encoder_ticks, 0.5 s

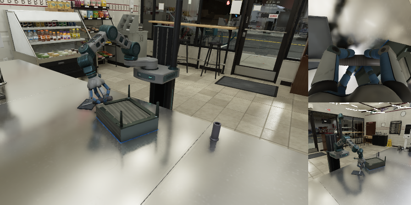R joints 30 -30 53 77 -34 56 -47, 622 43 824, -18 31 -93, 29 92 25, 43, tips 0 -32 155, 31 0 156, 0 30 156, -30 0 155. Torso joints 575. Base. Camera 1423 970 1358, -76 -50 -41, -57 82 5
2390,1702,2651,2921,1662,2685,1518,43,0,-32,155,31,0,156,0,30,156,-30,0,155,575,0,0,2048

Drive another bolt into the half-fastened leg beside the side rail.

2278,1837,2731,2781,1575,2837,1590,28,1,-16,148,-3,4,136,9,-4,136,-4,4,142,575,0,0,2048
